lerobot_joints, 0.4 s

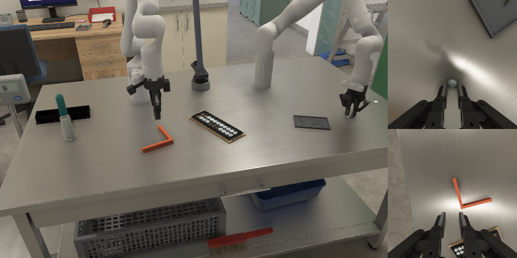R joints 23 29 26 96 -14 59 -82, 519 -287 181, 0 0 -100, -100 0 0, 26. L joints -42 46 -15 98 17 38 77, 469 586 25, 0 0 -100, -87 -50 0, 18. Camera 1579 -364 778, -82 17 -54, 21 98 -2
{"right_j1.pos": 22.8, "right_j2.pos": 28.7, "right_j3.pos": 26.0, "right_j4.pos": 95.8, "right_j5.pos": -14.3, "right_j6.pos": 58.5, "right_j7.pos": -82.2, "right_grip.pos": 30, "left_j1.pos": -41.7, "left_j2.pos": 45.8, "left_j3.pos": -14.9, "left_j4.pos": 98.4, "left_j5.pos": 17.5, "left_j6.pos": 38.0, "left_j7.pos": 77.2, "left_grip.pos": 21}

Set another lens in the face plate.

{"right_j1.pos": 22.8, "right_j2.pos": 28.7, "right_j3.pos": 26.0, "right_j4.pos": 95.7, "right_j5.pos": -14.3, "right_j6.pos": 58.5, "right_j7.pos": -82.3, "right_grip.pos": 30, "left_j1.pos": -39.7, "left_j2.pos": 40.3, "left_j3.pos": -17.6, "left_j4.pos": 104.3, "left_j5.pos": 19.0, "left_j6.pos": 38.3, "left_j7.pos": 79.1, "left_grip.pos": 15}
